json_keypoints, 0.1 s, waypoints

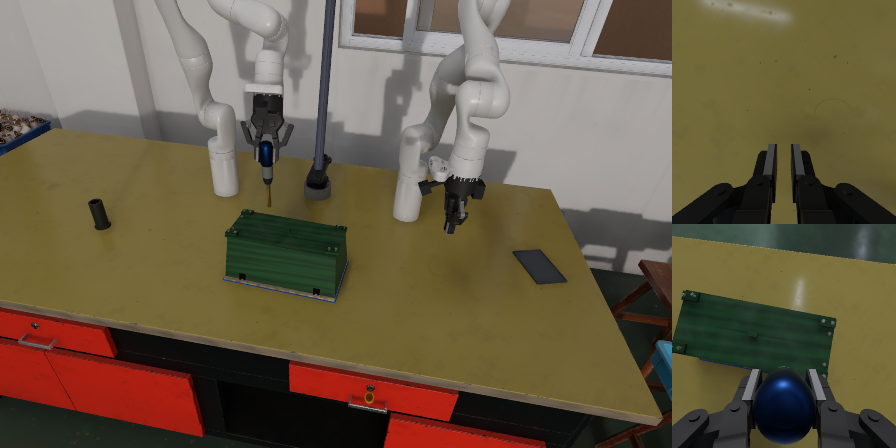R 375 -60 333, 42 6 -90, 13 -99 0, 35. L 432 422 232, 0 0 -100, -98 -17 0, 11. Camera 1310 262 809, -81 -11 -58, -17 98 5
{"right": {"points": [324.7, -67.1, 441.9, 371.8, -33.2, 333.3, 379.2, -87.7, 333.4]}, "left": {"points": [431.5, 422.2, 352.4, 416.7, 419.2, 232.4, 447.3, 424.6, 232.5]}}

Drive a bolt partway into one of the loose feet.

{"right": {"points": [328.6, -36.7, 441.5, 377.0, -6.7, 333.5, 383.2, -51.5, 333.2]}, "left": {"points": [431.5, 422.4, 352.7, 416.7, 419.3, 232.6, 447.3, 424.7, 232.7]}}
